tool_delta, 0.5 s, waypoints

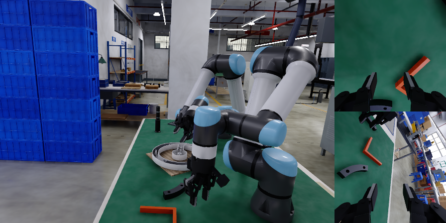R 70 324 934, -45 40 -80, -59 -80 -8, 46. L 121 430 631, -2 100 1, -79 -1 -61, 48. Camera 542, 1 23 97, 100 -3 0

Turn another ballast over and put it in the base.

R563501535492501504500 L619527504500502499500
